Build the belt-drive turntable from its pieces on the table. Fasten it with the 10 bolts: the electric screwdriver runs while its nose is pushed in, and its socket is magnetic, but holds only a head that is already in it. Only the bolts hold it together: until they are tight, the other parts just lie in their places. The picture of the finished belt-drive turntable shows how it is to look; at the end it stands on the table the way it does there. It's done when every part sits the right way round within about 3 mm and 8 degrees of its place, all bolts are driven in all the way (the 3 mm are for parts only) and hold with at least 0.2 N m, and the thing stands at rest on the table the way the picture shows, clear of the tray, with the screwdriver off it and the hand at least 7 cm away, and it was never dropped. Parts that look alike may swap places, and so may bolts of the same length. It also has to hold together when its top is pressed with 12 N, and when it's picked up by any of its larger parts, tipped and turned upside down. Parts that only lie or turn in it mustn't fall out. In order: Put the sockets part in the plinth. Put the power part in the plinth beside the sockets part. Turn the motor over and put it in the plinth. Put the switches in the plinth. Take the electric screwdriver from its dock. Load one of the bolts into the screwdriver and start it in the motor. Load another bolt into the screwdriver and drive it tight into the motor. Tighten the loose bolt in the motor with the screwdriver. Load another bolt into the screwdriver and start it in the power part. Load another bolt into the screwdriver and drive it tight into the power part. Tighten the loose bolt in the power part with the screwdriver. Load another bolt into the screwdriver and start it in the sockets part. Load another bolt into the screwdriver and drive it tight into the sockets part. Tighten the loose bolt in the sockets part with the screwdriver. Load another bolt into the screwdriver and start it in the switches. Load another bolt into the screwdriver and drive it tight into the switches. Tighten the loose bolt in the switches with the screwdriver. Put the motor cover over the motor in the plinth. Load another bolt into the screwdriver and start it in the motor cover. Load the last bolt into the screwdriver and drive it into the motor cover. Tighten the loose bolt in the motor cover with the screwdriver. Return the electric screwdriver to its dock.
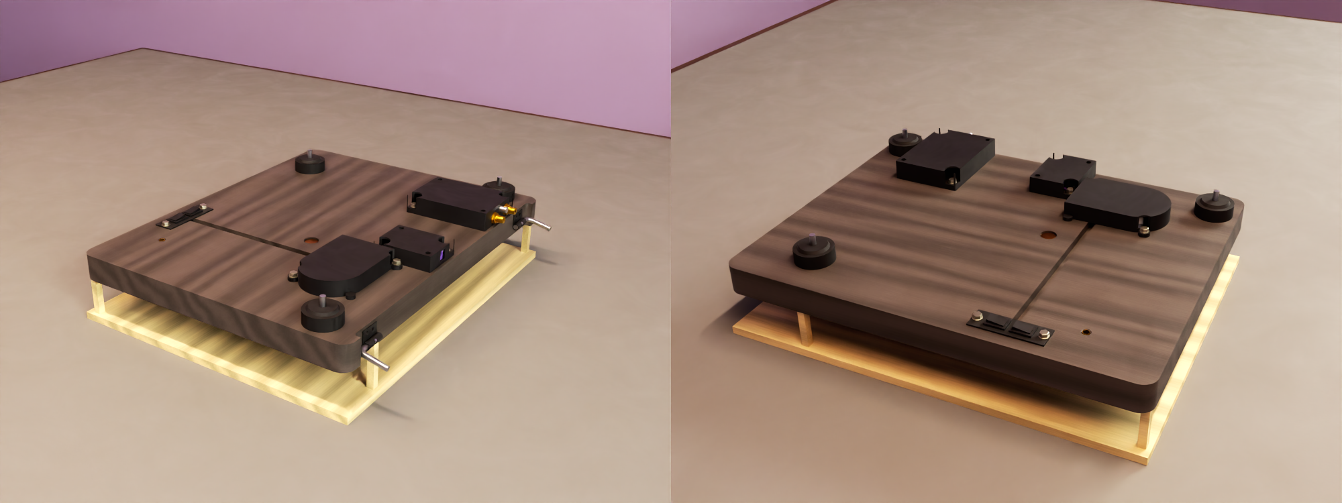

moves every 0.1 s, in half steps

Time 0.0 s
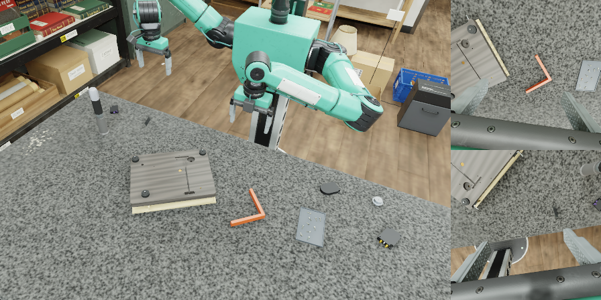C544 R443661523501600500408500540110e426594614 L531669454500600501592500460110e618646453

R502498502 L502498502
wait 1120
L502500502
hold
R502500502e496488493
Re493480489
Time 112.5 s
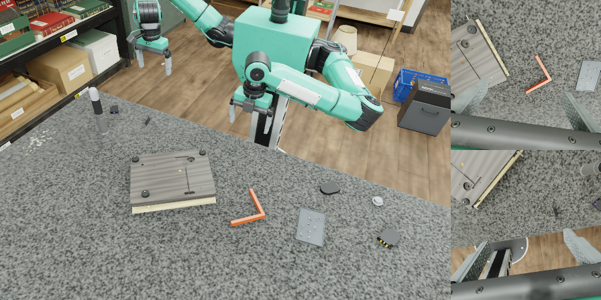C544 R443661523501600500408500540110e426593614 L531669454500600501592500460110e618646453

Re493474487
Re493472487 L504502501e506488499
Re493470487 Le506484499
Re491470488
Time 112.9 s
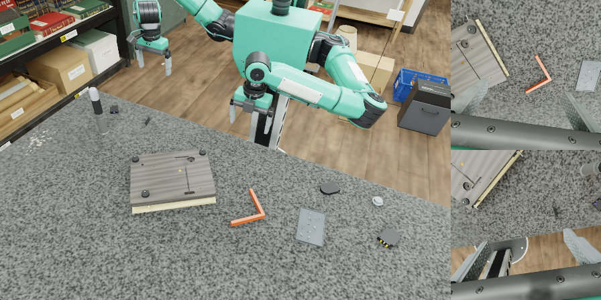C544 R443661523501600500408500540110e424587612 L531669454500600501592500460110e619643452

Re493472485 L502498502
R502498502e493474487 L502498502
R504496501 L502498502
Re496486491 L502496502
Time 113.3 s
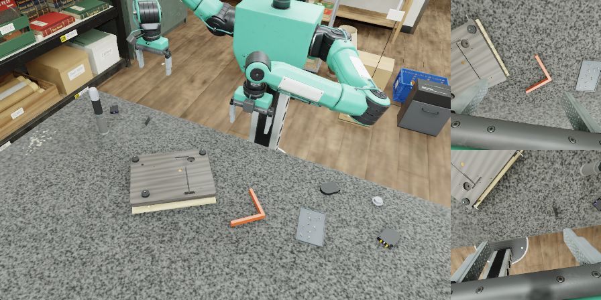C544 R443661523501600500408500540110e423582611 L531669454500600501592500460110e620639452

R502496502
hold
hold
hold
hold
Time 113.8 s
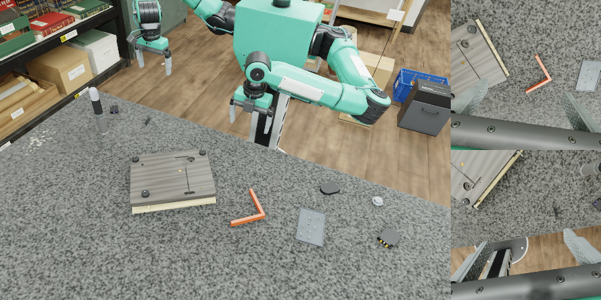C544 R443661523501600500408500540110e422582610 L531669454500600501592500460110e621639452

hold
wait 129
L506500501
L516504496500492500500e516490500
L531512491500482500493e537476502
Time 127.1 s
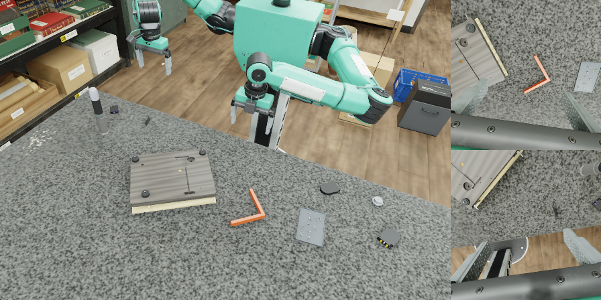C544 R443661523501600500408500540110e422581610 L533669453500600501593500464110e622638452

Re501500494 L556522483500470500500e565466506
L579534476500460500489
L591540469500452500500
L593538467500448502494e590516517
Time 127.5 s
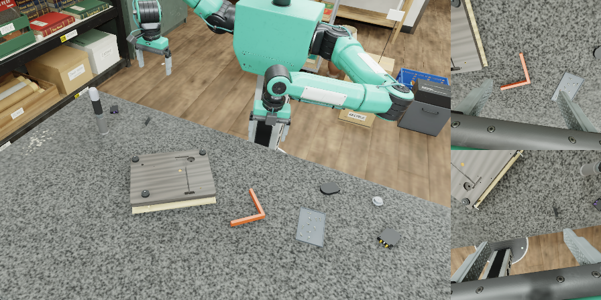C544 R443661523501600500408500540110e422581610 L546676449500600500599500488097e638636454

L595546468500446500500
L595544468500446500494
L596544470500448500500
L596542470500448500495
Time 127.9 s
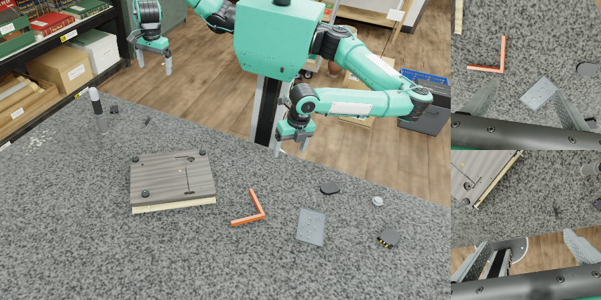C544 R443661523501600500408500540110e422581610 L566685442500600501596500527085e657640460

L595540468500446500500
L593538467500446498494
L593540469500446498500
L593540469498448500500
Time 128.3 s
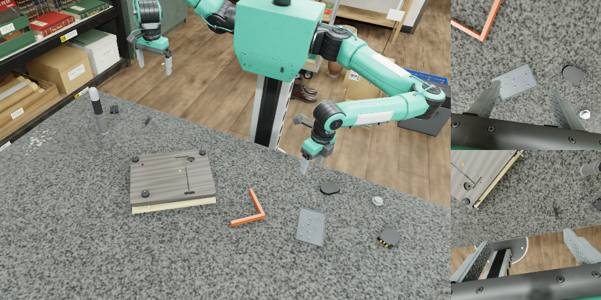C544 R443661523501600500408500540110e422581610 L588695434500600501575500566074e672643468

L593542469498448500500
L595544466500446500496
L595546466500446500500
L597546468500446500500
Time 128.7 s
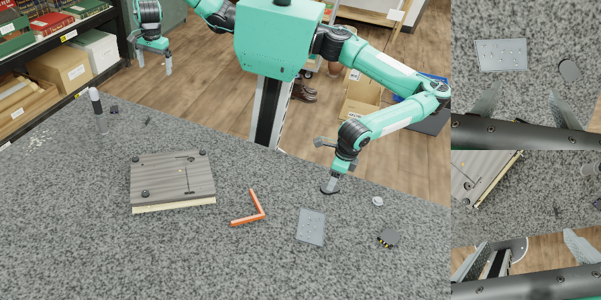C544 R443661523501600500408500540110e422581610 L608705427499600500544500590070e684645477

L595542468500448498500
L593540469500448498500
L593540469498446500500
L595542468498446500500
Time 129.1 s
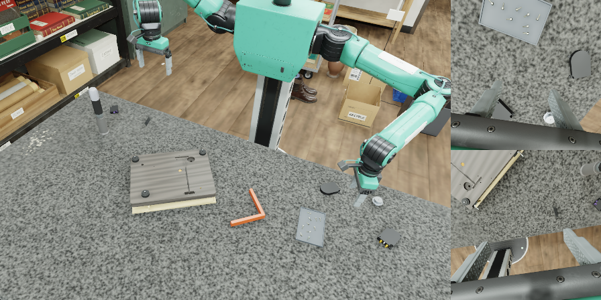C544 R443661523501600500408500540110e422581610 L628714420499600500507500600070e692646484

L595542468498448500500
L595542466500448500500
L595540466500446498500
L595540466500446498500
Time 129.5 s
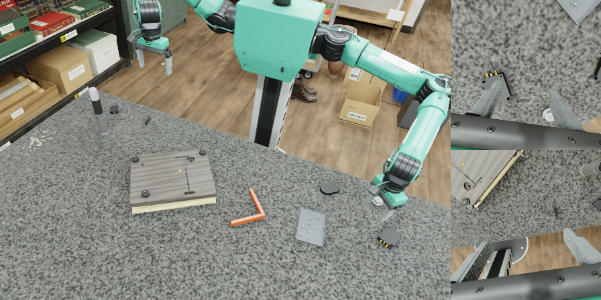C544 R443660523500600500408500540110e422581610 L645722414500600500473499596070e696647489

L593540469498448500500
L590544471498450500500e500504498
L574554475500458498500
L551560480500470498500
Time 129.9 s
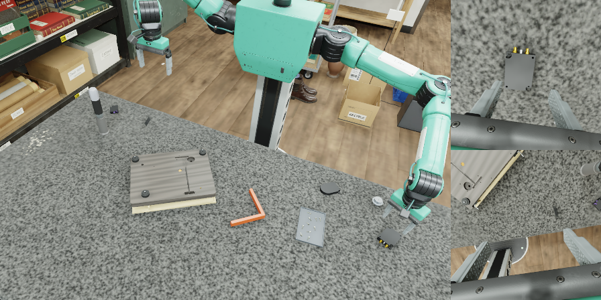C544 R443661523500600500408500540110e422581610 L664732407500600500441500581070e696648489

L525558492500484500500
L510544500498494500500
L501522504
hold
